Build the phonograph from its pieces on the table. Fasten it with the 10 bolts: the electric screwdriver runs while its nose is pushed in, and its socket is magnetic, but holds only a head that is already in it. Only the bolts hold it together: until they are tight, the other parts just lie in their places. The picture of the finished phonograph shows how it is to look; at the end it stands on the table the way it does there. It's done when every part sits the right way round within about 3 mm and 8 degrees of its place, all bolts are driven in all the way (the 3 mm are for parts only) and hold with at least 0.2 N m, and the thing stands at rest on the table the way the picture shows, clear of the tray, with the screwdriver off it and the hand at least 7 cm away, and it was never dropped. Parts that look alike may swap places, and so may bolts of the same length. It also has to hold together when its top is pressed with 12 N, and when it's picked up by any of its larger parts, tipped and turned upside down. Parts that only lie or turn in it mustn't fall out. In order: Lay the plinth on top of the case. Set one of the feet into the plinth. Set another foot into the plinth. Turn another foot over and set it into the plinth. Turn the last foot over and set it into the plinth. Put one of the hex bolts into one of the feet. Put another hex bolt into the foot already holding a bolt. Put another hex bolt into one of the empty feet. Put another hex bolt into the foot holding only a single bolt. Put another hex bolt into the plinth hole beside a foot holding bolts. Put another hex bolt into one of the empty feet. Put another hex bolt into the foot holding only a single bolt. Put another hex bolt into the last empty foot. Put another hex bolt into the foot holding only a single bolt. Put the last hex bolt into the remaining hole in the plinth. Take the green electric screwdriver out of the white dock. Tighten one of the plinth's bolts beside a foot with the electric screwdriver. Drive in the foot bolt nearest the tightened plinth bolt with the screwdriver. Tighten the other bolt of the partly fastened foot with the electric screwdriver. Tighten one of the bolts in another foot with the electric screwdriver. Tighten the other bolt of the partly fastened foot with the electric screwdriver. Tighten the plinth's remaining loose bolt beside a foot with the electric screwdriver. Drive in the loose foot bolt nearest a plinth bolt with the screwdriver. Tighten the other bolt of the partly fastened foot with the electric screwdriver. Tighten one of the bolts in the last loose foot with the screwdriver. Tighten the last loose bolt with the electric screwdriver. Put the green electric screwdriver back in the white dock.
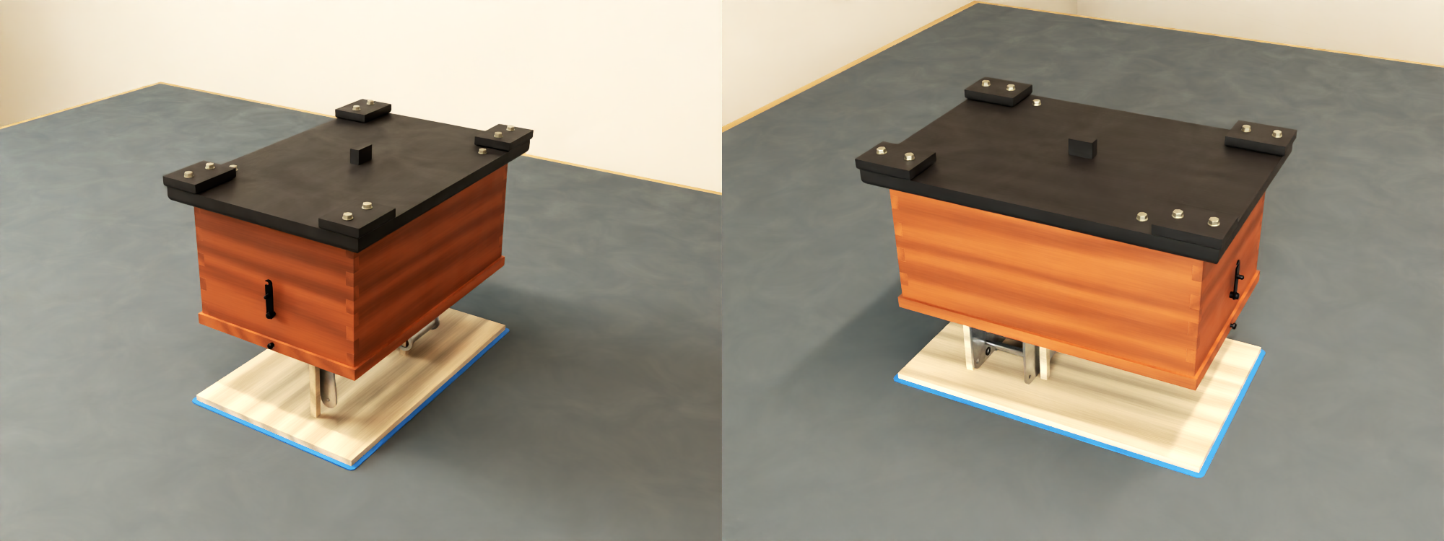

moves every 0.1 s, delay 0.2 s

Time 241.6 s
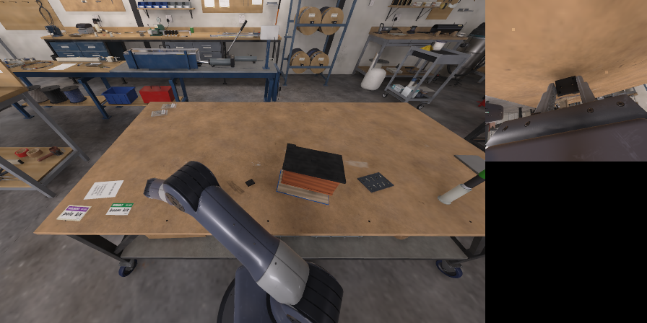C545 R458672358568568528462500592042e473578305 E500545

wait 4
R501500500
R502502500
R502503500
R501503500
R501503500
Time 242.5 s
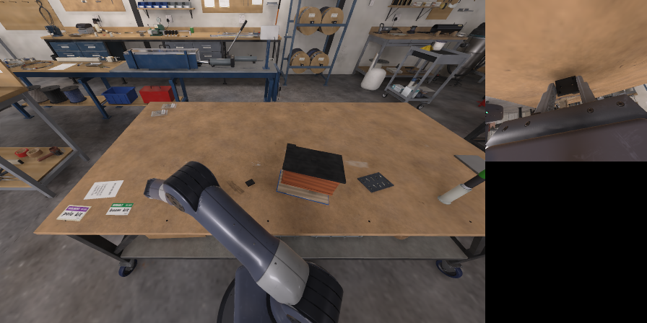C545 R458673358568568528462500592042e473579305 E500545

R501503500
hold
R501499499
hold
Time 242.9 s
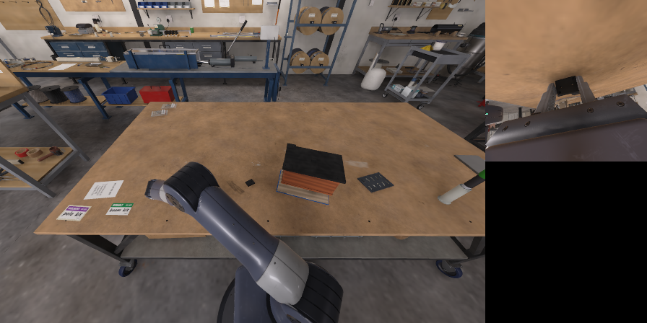C545 R459674358568568528462500593042e472580305 E500545

hold
hold
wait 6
R500499500500500500514
hold
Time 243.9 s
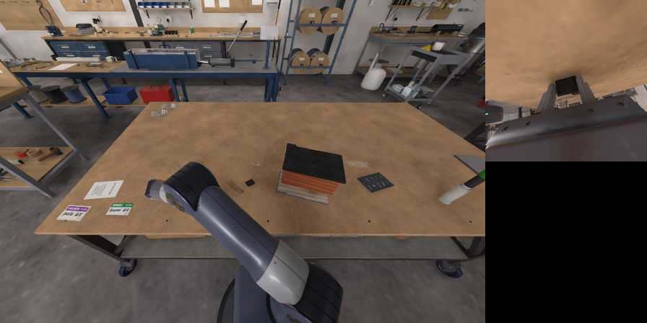C545 R459674358568568528462500592042e473579305 E500545

hold
hold
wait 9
R502499499500500501500
R503498500499500503500
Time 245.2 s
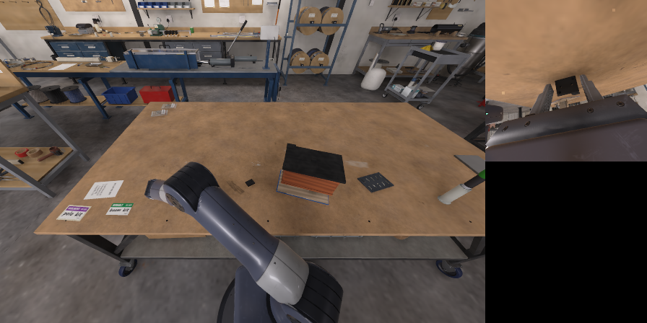C545 R458674358568568527462500592056e472580305 E500545

R504496500497500506500
R504495501495500511500
R504494501493500516500
R505494500491500520500
